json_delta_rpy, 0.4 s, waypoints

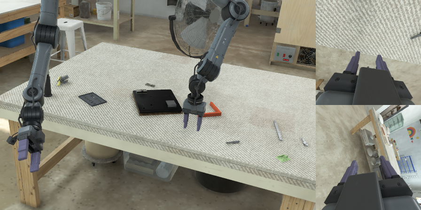R 557 -340 928, 94 0 -34, 32 -34 88, 69. L 255 321 854, 0 0 -100, 50 86 0, 50. Base. Camera 1597 -148 1663, -87 20 -45, 19 98 6

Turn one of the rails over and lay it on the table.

{"right": {"position": {"x": 0.0, "y": 0.4, "z": -0.1}}, "left": {"position": {"x": 9.9, "y": 102.9, "z": -18.3}, "rotation": {"roll": -0.1, "pitch": -0.4, "yaw": 18.4}, "grip": 0.81}, "base": {"forward": -0.1, "left": 0.1, "turn_left": 0.0}}
